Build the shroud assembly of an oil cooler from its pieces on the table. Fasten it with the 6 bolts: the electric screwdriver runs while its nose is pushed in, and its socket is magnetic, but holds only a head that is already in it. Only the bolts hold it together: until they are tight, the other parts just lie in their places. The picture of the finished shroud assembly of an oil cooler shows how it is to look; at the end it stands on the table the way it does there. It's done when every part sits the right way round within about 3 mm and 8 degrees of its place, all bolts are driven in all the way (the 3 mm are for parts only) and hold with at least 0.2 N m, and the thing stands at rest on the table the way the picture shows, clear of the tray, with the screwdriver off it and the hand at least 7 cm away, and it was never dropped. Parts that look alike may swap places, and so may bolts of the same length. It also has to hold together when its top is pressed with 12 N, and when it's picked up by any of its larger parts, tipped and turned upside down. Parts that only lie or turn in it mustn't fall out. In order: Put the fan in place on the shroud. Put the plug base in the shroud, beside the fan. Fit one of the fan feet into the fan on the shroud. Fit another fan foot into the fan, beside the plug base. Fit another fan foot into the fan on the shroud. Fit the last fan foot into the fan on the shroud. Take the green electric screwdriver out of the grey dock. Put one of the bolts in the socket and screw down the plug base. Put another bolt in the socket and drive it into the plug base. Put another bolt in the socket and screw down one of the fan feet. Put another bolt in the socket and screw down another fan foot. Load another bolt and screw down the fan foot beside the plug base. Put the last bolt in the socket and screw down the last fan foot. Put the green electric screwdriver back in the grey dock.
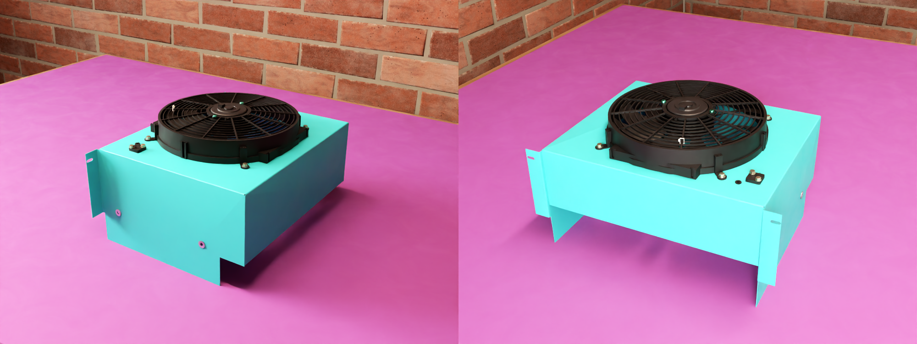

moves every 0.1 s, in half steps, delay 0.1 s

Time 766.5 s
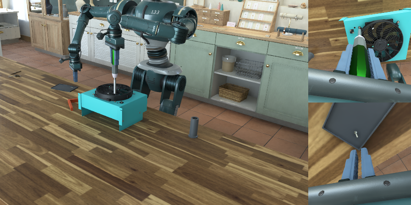C523 R377684765500600500455500589008e390576816 L457612629501600501445500584027e531572631

R484524490500488500500
R482532491500490500500
R486538494500494500500
R492536497500496500500
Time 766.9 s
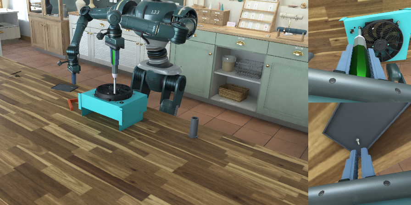C523 R374688763500600500449500586008e389580813 L457612629501600501445500584027e531572631

R497528499
R500514500
hold
hold
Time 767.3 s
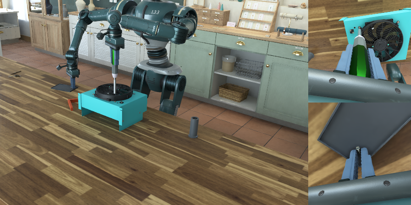C523 R373694763500600500448500585008e388584811 L457612629501600501445500584027e531572631

R501502502500500500492
hold
R500502500
hold
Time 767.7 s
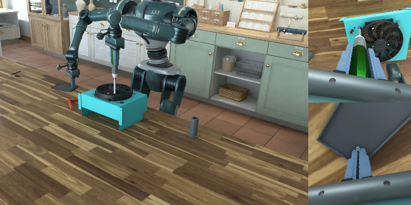C523 R373694763500600500448500585001e388584811 L457612629501600501445500584027e531572631

hold
hold
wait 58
R500496500 L497494504
R502474499 L493478512
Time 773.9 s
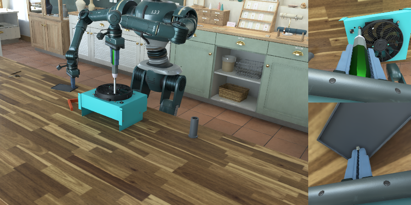C523 R373694763500600500448500585002e388584811 L457612629501600501445500584027e531572631

R506454490496492497500 L484460526e485466505
R528444462486470485500 L475446544e473452509
R547448432473450473500 L466446559e465444515
R557464416464438471500 L457464572
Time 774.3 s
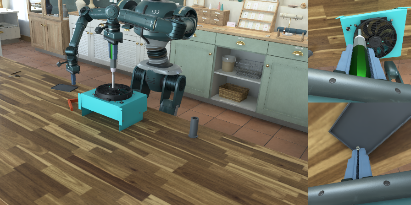C523 R376686759505600496439507579002e389579813 L454605635501600501445500584027e527566632

R562476412456434470500 L454484583e449476523
R563476409451434473500 L452492588
R564476407445436478500 L452500588
R564474407440440482500 L452500588
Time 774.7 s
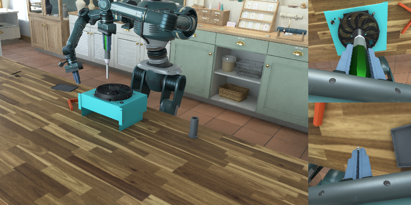C523 R388679740534591475416541535002e387583810 L444600652501600500445500584027e516559637

R562472408438442486500 L452500588
R561472410432446489500 L450502589
R561472410427452491500 L449510587
R560470408424458495500 L452526579
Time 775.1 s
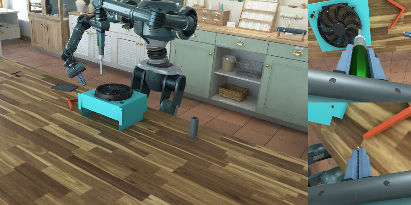C523 R402674719558569457419553474002e386593803 L433600671501600500445500584027e502558646

R559470411422464496500e513568454 L459546567
R558470414421470498500 L471564550
R551472422427476500500 L483570533
R538478441443486501500 L493562517
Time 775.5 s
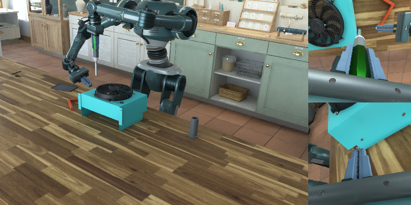C523 R415667699575537445435526429002e390608793 L424610686501600500445501584027e491562655

R526486463462492501500 L498544505
R513492485482496500500 L501520502
hold
R500500500
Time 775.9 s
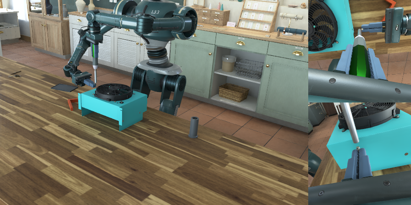C523 R421663689579519442441502420002e394617787 L423620689501600501445500584027e490567655

hold
hold
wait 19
L495502504
L491504509
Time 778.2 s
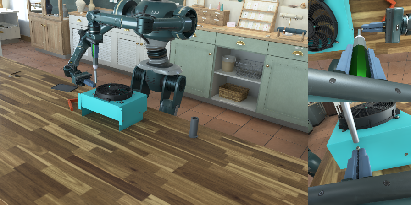C523 R421663689579519442441502420002e394617787 L423620689501600500445500584027e490567655

L489502510
L492498506
L496500502
L500504500
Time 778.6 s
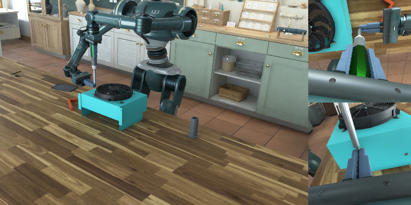C523 R421663689579519442441502420002e394617787 L421621690501600500445500584027e488568657

L499504498
hold
R500498500498500501500 L501500497
hold
